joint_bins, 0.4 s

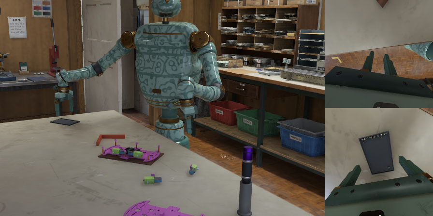R joints 7 52 -2 91 87 -110 -56, 379 -503 67, 0 -1 -100, -100 -5 0, 110. L joints 32 28 -11 88 88 -147 16, 472 367 109, -6 6 -100, -79 -62 1, 28. Torso joints 365. Base. Camera 2063 1158 626, -84 -49 -23, -51 86 1

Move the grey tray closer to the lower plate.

131 115 127 111 111 140 110 254 128 128 128 128 129 128 129 65 128 128 128 128
